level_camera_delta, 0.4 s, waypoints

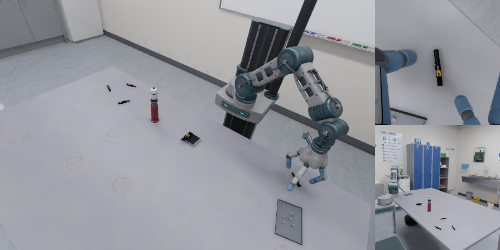R 547 729 531, 0 100 0, 70 0 -71, 84, tips 0 -51 157, 124 0 138, 0 52 157, -124 0 138. Base. Camera 785, 5 67 74, 100 -7 0

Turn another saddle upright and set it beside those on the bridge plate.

R500497500500433500499t500500500i500500500m500500500
